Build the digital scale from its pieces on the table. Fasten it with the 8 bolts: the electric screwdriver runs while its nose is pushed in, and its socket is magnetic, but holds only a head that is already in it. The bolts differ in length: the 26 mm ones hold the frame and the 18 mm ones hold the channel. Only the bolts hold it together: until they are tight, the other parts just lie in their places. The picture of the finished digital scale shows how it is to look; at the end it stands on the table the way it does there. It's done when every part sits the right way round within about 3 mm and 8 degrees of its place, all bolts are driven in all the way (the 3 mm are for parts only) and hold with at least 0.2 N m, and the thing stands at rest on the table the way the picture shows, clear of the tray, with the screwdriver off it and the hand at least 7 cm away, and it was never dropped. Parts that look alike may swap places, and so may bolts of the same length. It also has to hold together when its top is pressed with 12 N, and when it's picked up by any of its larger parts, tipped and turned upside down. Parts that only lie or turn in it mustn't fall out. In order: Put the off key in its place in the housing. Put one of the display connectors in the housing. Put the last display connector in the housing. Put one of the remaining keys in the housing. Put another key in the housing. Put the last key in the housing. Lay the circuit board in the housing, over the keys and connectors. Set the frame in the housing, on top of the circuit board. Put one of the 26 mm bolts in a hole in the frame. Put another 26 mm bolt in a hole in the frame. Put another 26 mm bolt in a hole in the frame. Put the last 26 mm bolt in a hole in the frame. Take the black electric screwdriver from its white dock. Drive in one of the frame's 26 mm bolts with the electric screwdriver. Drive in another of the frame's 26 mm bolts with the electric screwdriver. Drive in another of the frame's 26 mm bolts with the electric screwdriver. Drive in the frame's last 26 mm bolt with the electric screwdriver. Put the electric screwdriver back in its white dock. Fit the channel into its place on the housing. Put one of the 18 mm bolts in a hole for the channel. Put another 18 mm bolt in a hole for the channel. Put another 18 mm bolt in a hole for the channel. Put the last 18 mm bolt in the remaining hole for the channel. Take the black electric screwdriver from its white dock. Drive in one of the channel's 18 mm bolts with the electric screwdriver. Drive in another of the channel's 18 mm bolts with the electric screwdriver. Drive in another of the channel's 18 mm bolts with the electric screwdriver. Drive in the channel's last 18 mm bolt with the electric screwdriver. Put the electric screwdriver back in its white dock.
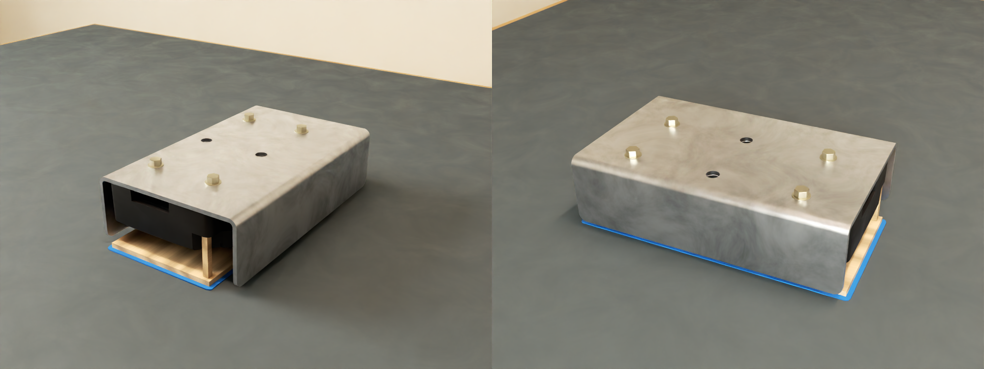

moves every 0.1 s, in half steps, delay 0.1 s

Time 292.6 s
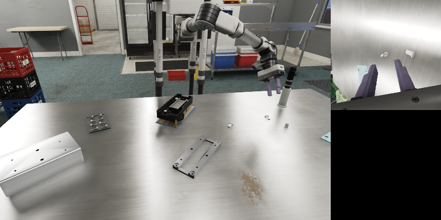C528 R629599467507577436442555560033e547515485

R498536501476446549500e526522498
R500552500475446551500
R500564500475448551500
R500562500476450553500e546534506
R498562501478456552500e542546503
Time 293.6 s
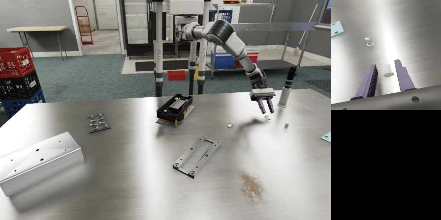C528 R629624467509558419401500490033e562531485

hold
hold
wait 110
R500506500
R500514500
R500520500
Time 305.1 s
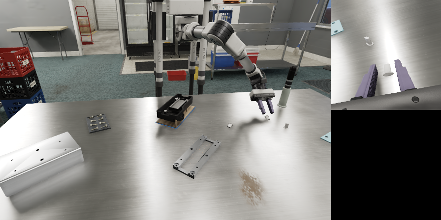C528 R628625467508558419401500490033e562532485

R500518500498498501500e496526497
R500512500e490528494
R500508500500500500486e487526493
R500504500
hold
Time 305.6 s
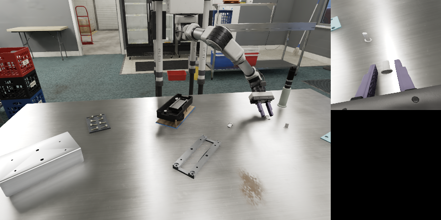C528 R628628467508557419401500489033e560538485

hold
hold
hold
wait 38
R500496500
R495478498502504495500
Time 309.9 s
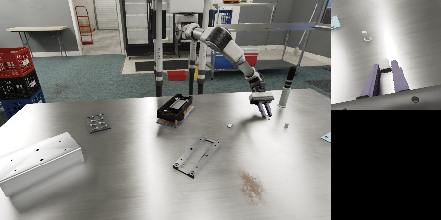C528 R628629467509557419401500489022e560538484

R487458498505510488500
R473436491510524472500
R463422485516538458500
R453418479520546451500e406472484
R450422478520550451500
